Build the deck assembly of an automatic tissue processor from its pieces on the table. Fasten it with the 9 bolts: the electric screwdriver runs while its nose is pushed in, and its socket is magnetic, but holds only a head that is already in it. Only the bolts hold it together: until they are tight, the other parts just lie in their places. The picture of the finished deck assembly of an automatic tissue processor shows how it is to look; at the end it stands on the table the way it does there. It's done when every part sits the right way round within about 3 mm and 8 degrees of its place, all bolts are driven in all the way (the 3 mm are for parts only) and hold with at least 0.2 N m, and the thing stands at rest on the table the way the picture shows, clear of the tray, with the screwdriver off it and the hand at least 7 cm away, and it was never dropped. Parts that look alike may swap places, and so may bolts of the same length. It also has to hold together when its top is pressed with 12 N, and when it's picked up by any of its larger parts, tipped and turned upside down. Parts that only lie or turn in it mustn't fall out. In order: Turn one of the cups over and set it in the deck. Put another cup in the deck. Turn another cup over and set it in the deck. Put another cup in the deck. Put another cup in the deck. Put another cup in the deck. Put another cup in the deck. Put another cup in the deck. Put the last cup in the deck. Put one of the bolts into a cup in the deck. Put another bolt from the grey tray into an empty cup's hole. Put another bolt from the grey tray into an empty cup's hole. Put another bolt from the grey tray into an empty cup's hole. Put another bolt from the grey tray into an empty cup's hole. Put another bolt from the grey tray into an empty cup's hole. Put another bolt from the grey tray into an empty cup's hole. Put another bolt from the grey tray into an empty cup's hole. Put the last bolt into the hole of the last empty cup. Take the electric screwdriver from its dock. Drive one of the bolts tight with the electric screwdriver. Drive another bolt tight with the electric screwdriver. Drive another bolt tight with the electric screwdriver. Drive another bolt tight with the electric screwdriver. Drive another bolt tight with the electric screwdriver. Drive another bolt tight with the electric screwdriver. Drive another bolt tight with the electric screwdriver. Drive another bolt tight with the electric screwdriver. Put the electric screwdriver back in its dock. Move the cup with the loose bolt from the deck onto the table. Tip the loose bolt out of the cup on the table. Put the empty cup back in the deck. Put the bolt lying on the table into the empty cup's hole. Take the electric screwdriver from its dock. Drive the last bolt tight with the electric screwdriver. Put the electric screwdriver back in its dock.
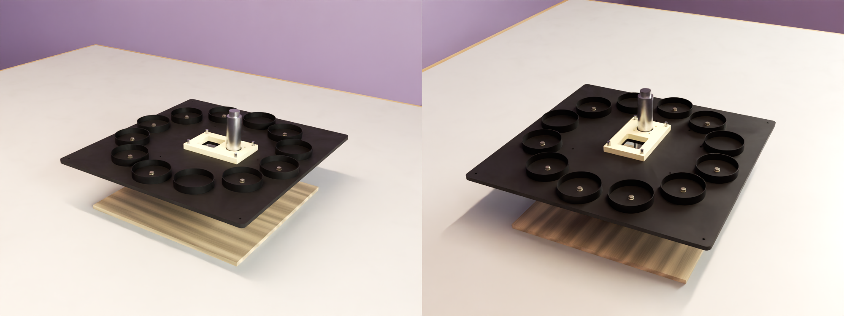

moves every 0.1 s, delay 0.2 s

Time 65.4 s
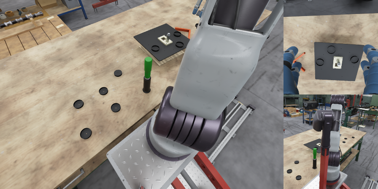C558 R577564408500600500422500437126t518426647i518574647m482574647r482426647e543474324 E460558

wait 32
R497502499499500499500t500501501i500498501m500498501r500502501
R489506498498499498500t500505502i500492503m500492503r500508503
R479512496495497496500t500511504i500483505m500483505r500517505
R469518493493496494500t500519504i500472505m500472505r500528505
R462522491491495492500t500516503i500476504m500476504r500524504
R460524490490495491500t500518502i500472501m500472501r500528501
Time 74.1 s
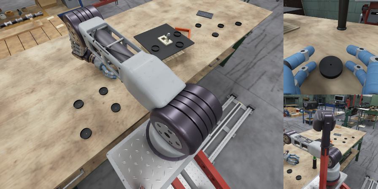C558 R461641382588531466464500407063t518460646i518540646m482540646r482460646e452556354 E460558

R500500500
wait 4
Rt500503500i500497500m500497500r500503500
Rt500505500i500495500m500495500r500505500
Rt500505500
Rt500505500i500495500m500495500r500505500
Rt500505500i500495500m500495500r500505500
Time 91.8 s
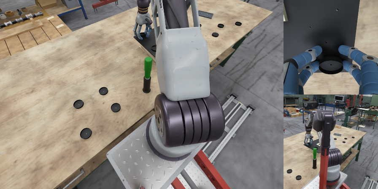C558 R502623447500600500417500444037t518473647i518526647m482531647r482469647e512512367 E460558

Rt500498500i500504500m500502500r500498500
Rt500497500i500505500m500503500r500496500
Ri500506500
Rr500496500
Rt500498500i500505500m500503500r500496500
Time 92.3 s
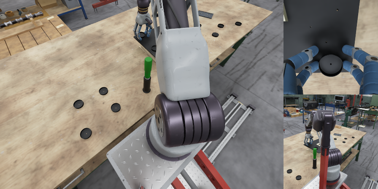C558 R502623447500600500417500444048t518468647i518532647m482533647r482467647e512512367 E460558

Rt500496500i500506500m500504500r500495500
Rt500497500m500505500
Rr500497500
Rt500497500i500504500m500505500r500496500
Rt500495500i500505500m500507500r500494500
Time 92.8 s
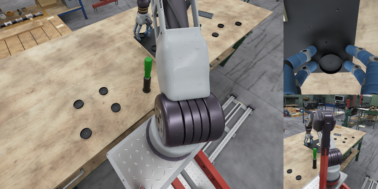C558 R502623447500600500417500444059t518464647i518539647m482536647r482462646e512512367 E460558

Rt500496500i500505500r500494500
Rm500504500
Ri500499500m500501500r500499500
Rm500498500r500503500
Ri500497500
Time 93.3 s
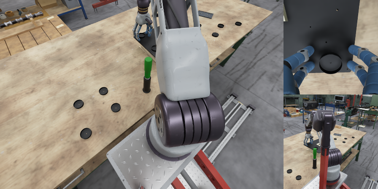C558 R502623447500600500417500444068t518459647i518543646m482543646r482457646e512512367 E460558

hold
Ri500498500r500502500
Rm500499500r500502500
hold
Ri500499500m500499500r500501500
R499500502
R497500505
R495500508
R494500509
R495500508
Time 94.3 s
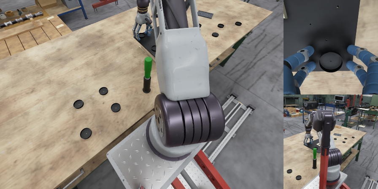C558 R501623449500600500417500444066t518459647i518541646m482541647r482459646e512513367 E460558

hold
hold
Rt500501500i500499500m500499500r500501500
Rt500505500i500495500m500495500r500505500
Rt500508500i500492500m500492500r500508500
Rt500511500i500489500m500489500r500511500
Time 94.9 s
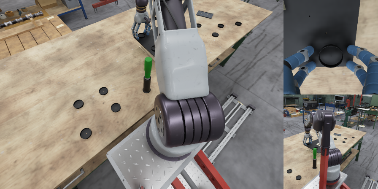C558 R499623451500600500417500444065t518460647i518541646m482541647r482460646e511516369 E460558

Rt500511500i500488500m500488500r500512500
Rt500511500i500488500m500488500r500512500
Rt500502500i500498500m500498500r500502500
Rt500504499i500494499m500494499r500506499
Rt500508497i500490497m500489497r500510497
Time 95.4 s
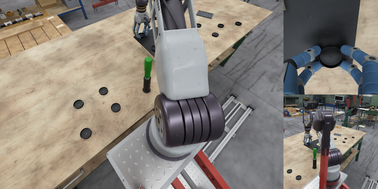C558 R499623451500600500417500444037t518474647i518527647m482528647r482473647e511516369 E460558

Rt500510497i500487496m500486496r500513496
hold
Rr500511497
hold
Rm500488497
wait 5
Ri500490497
hold
hold
R500499500
R501494499
R502489497
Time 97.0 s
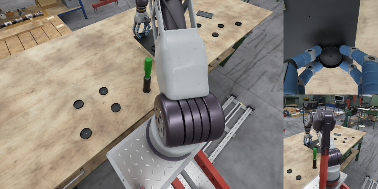C558 R499623451500600500417500444034t519475646i518525646m482526646r482475646e511516369 E460558

R508489487500502500500
R513493476500505500500
R517495468500506500500
R518497466500506500500
R515498471500505500500
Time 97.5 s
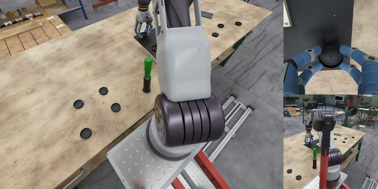C558 R503619444500600500415500448034t519475646i518525646m482526646r482475646e512509365 E460558

R510498480499503500500
R505499490499502500500
R502499497
hold
hold
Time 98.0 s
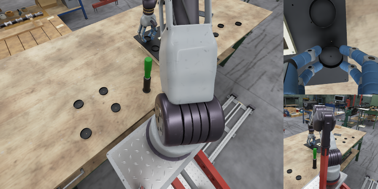C558 R509618433500600500411500454034t519475646i518525646m482526646r482475646e516499358 E460558

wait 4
Ri500489497
R501501498
R502501496
R502501495
R502502495
R502502495
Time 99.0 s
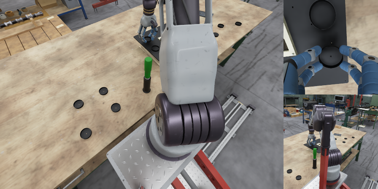C558 R509618432500600500411500454034t519475646i518525646m482526646r482475646e516498357 E460558

R502502495
R502502495
R502502496
R502501496
R501501495
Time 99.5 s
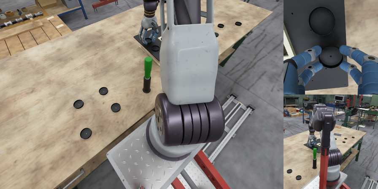C558 R511619429500600500411500454034t519475646i518525646m482526646r482475646e517497356 E460558

R501502495
R502503496
R502504497
R501504498
R500505499
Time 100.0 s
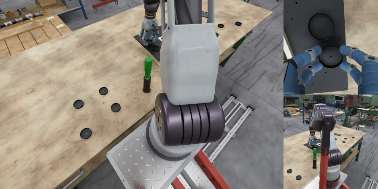C558 R511621427500600500411500454034t519475646i518525646m482526646r482475646e517496355 E460558

R500505499
R500504500
R500503500
hold
R500501500
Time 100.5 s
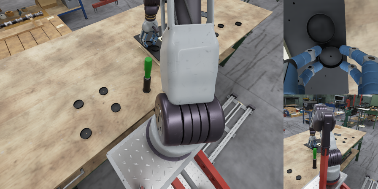C558 R512623427500600500411500454034t519475646i518525646m482526646r482475646e517497356 E460558

R500501500
R500502500
R500502500
R500500500
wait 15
Rt500508498i500490497m500489497
Rt500504499i500495499m500495499r500505499
Rt500499500i500500501m500500501r500500501
Ri500501500m500501500r500499500
Rt500499500
Rt500499500i500501500m500501500r500499500
Rt500498500i500501500m500502500r500498500
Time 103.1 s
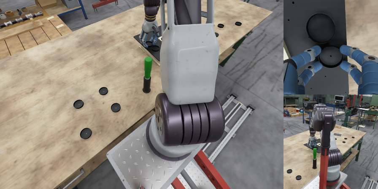C558 R512623427500600500411500454037t519474646i518526647m482527647r482474647e517497356 E460558

Rt500495500i500504500m500505500r500495500
Ri500505500m500505500
Rt500498500m500505500r500495500
Ri500502500
hold
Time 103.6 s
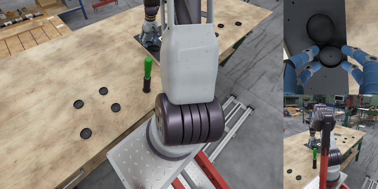C558 R512623427500600500411500454044t519469646i518529646m482531646r482470646e517497356 E460558

Rm500500499
Rm500499500
Rm500498500
Ri500500499r500500499
Rr500501499
Rr500501500
Ri500500501
Ri500500501
Rm500499500
hold
hold
hold
hold
hold
hold
hold
hold
Ri500499500
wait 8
Ri500499499
hold
hold
Ri500501500
Ri500501501
hold
hold
Rm500501500
hold
hold
hold
hold
hold
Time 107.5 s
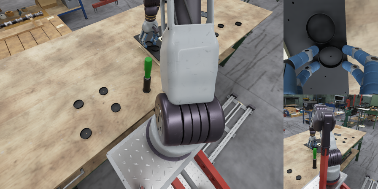C558 R512623427500600500411500454046t519469646i518531646m482532646r482469646e517497356 E460558

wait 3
Ri500501500
E512493
E536480
E561466
E573460
E561466
hold
hold
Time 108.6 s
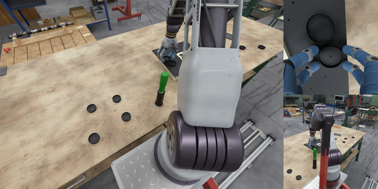C554 R542628419500600500405500469046t519469646i518531646m482532646r482469646e536503349 E472552

hold
hold
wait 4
R500499500
R500494500
R499488500500502500500t500499500r500499500
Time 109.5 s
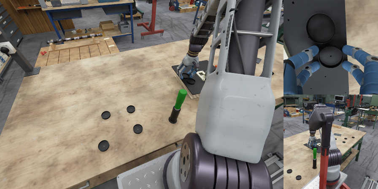C548 R576631410500600500401500484046t519469646i518531646m482532646r482469646e560505342 E479548

R491484496500510500500
R481484491500519500500t500498500i500501500m500501500
R469488484500522500500
R461494480500522500500i500502500r500499500
R457498478500520500500
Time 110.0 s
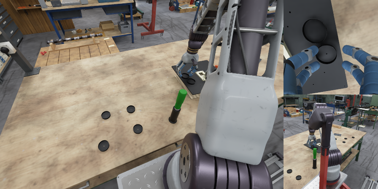C548 R572625409500600500400500499048t519468646i518532646m482532646r482468646e557500339 E479548

R457499478500519500500m500501500
R456499479500519501500
R455499479499518501500t499499500r500499500
R455500478499518500500
R456500476500518500500i500501500m500501500
